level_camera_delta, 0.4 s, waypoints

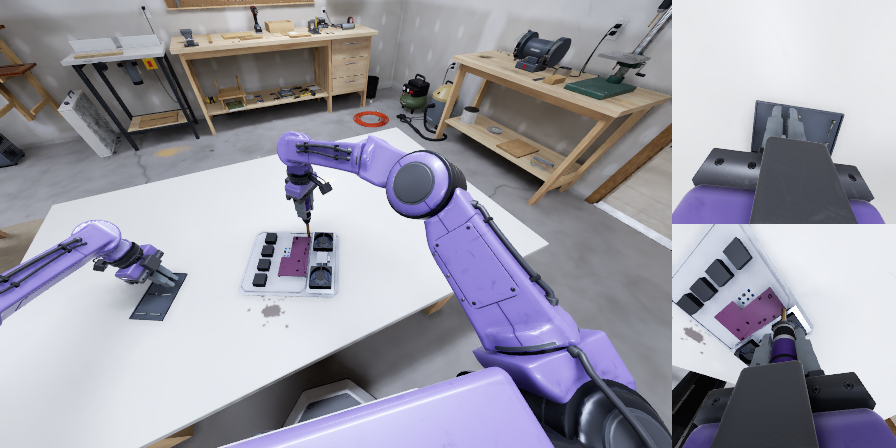R -95 499 491, 0 100 0, 45 0 89, 32. L -498 618 312, 27 96 -2, -6 0 -100, 9. Base. Camera 659, 0 75 66, 100 0 0

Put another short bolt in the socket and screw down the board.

R500504500500499500468 L500500500500500500501 B500500500
